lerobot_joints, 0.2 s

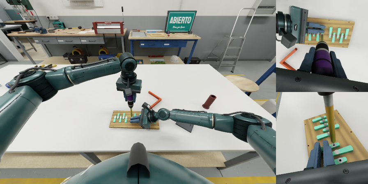R joints 56 33 -94 91 109 -17 124, 438 38 33, 14 85 -51, 99 -16 0, 7. L joints 84 21 -83 93 84 -95 61, 464 41 195, 2 0 -100, 18 98 1, 32. Torso joints 388. Base. Head 0 42. Camera 113 0 563, 74 0 -67, 0 -100 0
{"right_j1.pos": 56.4, "right_j2.pos": 33.2, "right_j3.pos": -93.7, "right_j4.pos": 91.5, "right_j5.pos": 109.1, "right_j6.pos": -17.5, "right_j7.pos": 123.8, "right_grip.pos": 7, "left_j1.pos": 84.2, "left_j2.pos": 20.5, "left_j3.pos": -82.7, "left_j4.pos": 92.6, "left_j5.pos": 84.1, "left_j6.pos": -95.4, "left_j7.pos": 61.3, "left_grip.pos": 29, "t1.pos": 388.3, "forward.pos": 0.0, "left.pos": 0.0, "turn_left.pos": 0.0, "pan.pos": 0.1, "tilt.pos": 42.0}

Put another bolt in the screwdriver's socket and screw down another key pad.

{"right_j1.pos": 56.4, "right_j2.pos": 33.2, "right_j3.pos": -93.8, "right_j4.pos": 91.4, "right_j5.pos": 109.0, "right_j6.pos": -17.5, "right_j7.pos": 123.8, "right_grip.pos": 8, "left_j1.pos": 84.0, "left_j2.pos": 20.3, "left_j3.pos": -82.8, "left_j4.pos": 92.5, "left_j5.pos": 83.9, "left_j6.pos": -95.2, "left_j7.pos": 61.3, "left_grip.pos": 0, "t1.pos": 388.4, "forward.pos": 0.0, "left.pos": -0.1, "turn_left.pos": 0.0, "pan.pos": 0.2, "tilt.pos": 42.0}
